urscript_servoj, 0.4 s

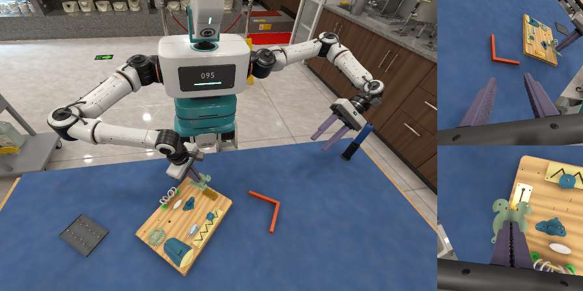R joints 82 42 -93 117 -90 71 20, 363 -77 98, -8 29 -95, 79 -56 -23, 3. L joints 63 107 -73 102 -32 69 -40, 360 403 233, 31 -72 -63, -45 -69 57, 50. Torso joints 343. Base. Camera 804 -81 768, -67 13 -73, 17 99 2
servoj([1.4255, 0.7391, -1.6155, 2.0486, -1.5725, 1.2335, 0.3494]) # right
rq_move(249) # right
servoj([1.0945, 1.8732, -1.2697, 1.7777, -0.5563, 1.2043, -0.6964]) # left
rq_move(155) # left
set_torso([0.343])
set_base([0.000, 0.000, 0.0000])

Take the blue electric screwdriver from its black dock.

servoj([1.4438, 0.6170, -1.7602, 2.1204, -1.7967, 1.4061, 0.7134]) # right
rq_move(255) # right
servoj([1.0128, 1.8723, -1.0259, 1.5895, -0.8217, 1.4814, -0.5009]) # left
set_base([0.000, 0.000, -0.0001])
